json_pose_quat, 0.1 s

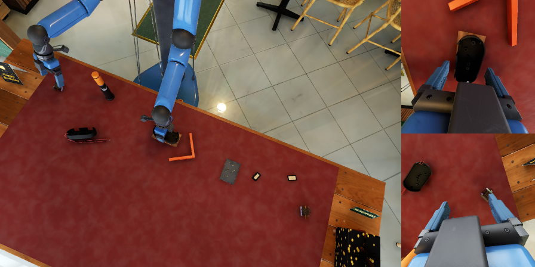R 506 -312 178, 36 -8 -93, -21 -98 0, 94. L 511 261 80, 0 0 -100, 100 1 0, 86. Base. Camera 801 484 1154, -31 -5 -95, -37 93 7
{"right": {"position": [0.506, -0.312, 0.178], "rotation": [0.021, 0.977, -0.101, 0.187], "gripper": 0.094}, "left": {"position": [0.511, 0.261, 0.080], "rotation": [0.002, 0.705, 0.709, -0.001], "gripper": 0.086}, "base": [0.000, 0.000, 0.000]}

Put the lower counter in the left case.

{"left": {"position": [0.512, 0.261, 0.101], "rotation": [0.001, 0.705, 0.709, -0.001]}}
